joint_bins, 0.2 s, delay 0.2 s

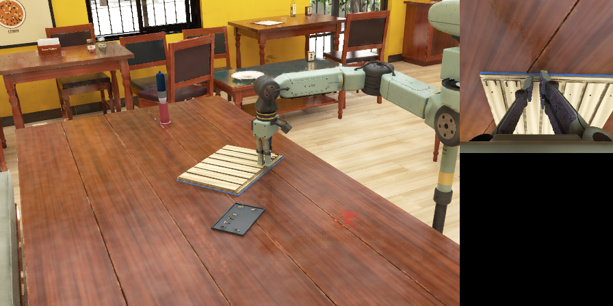R joints 98 96 -90 90 -87 89 -133, 565 -461 45, 0 -6 -100, 82 58 -4, 11. Torso joints 591. Base. Camera 1226 836 690, -35 -85 -39, -92 40 -5

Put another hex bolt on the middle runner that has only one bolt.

112 128 128 127 129 128 142 24 128 128 128 128
